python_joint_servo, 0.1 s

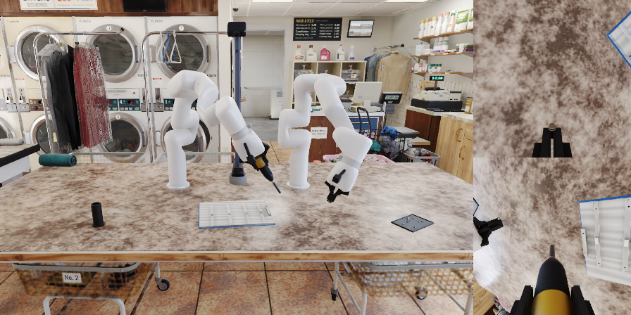R joints 52 20 -24 93 45 71 17, 484 87 261, -24 51 -82, -12 -86 -50, 36. L joints -6 4 -14 136 38 50 -81, 470 392 105, 11 -44 -89, -58 -76 30, 2. Camera 1715 -6 627, -96 0 -27, 0 100 0
right.servo_j([0.916, 0.351, -0.415, 1.628, 0.788, 1.243, 0.294])
right.gripper.move(0.036)
left.servo_j([-0.112, 0.070, -0.239, 2.377, 0.655, 0.870, -1.420])
left.gripper.move(0.002)

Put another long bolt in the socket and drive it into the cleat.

right.servo_j([0.870, 0.376, -0.401, 1.612, 0.848, 1.268, 0.197])
right.gripper.move(0.000)
left.servo_j([-0.082, -0.009, -0.197, 2.488, 0.783, 0.813, -1.614])
left.gripper.move(0.000)
